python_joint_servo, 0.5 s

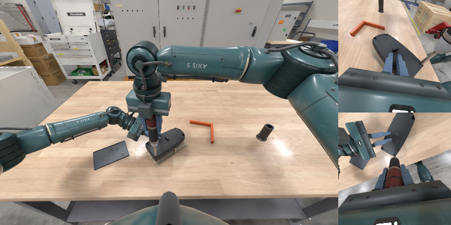R joints 104 6 -89 92 -77 92 -84, 394 53 993, 1 0 -100, -17 -99 0, 34. L joints 68 40 -87 81 -38 55 -89, 477 49 850, -15 -88 -45, -98 18 -1, 12. Torso joints 338. Base. Head 0 39. Camera 113 0 1277, 78 0 -63, 0 -100 0
right.servo_j([1.807, 0.113, -1.559, 1.604, -1.344, 1.600, -1.474])
right.gripper.move(0.034)
left.servo_j([1.181, 0.699, -1.516, 1.410, -0.671, 0.963, -1.556])
left.gripper.move(0.012)
torso.move(0.338)
base.move(0.000, 0.000, 0.000)
head.move(0.000, 0.679)

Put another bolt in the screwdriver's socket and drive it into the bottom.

right.servo_j([1.797, 0.114, -1.566, 1.603, -1.350, 1.592, -1.478])
right.gripper.move(0.000)
left.servo_j([1.177, 0.693, -1.526, 1.402, -0.683, 0.962, -1.555])
